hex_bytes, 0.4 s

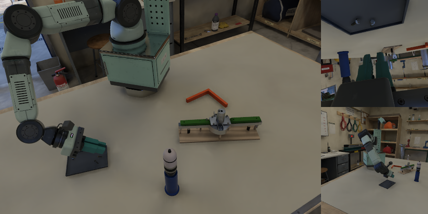R -251 605 457, 83 56 8, -10 1 99, 10. Camera 670, -5 68 73, 100 7 0

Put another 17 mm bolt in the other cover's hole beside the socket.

9FB8406BE9B864190CE47
